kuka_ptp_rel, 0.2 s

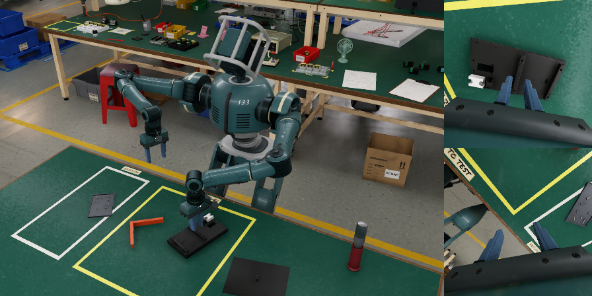R joints 113 68 -114 135 -85 83 -1, 320 -250 172, 0 0 -100, 91 -42 0, 60. L joints 85 19 -100 80 -93 78 134, 505 62 69, 0 -1 -100, 95 -30 0, 24. Torso joints 355. Base. Camera 1550 766 1202, -74 -42 -53, -49 87 -1

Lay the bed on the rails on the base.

L: PTP_REL {A1 0.13, A2 0.04, A3 0.12, A4 0.07, A5 0.09, A6 0.18, A7 0.00}
